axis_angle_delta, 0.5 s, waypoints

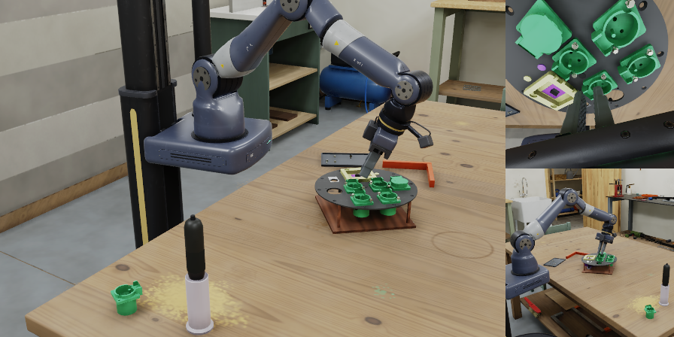R 525 -177 112, -41 4 -91, 13 -99 -10, 13. Base. Camera 808 -1482 652, -37 85 -38, 92 39 -2

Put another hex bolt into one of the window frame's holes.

position: -4.8 9.6 -0.1; rotation: 0.74 -0.19 0.64 36.5
base: 0.0 0.0 0.0
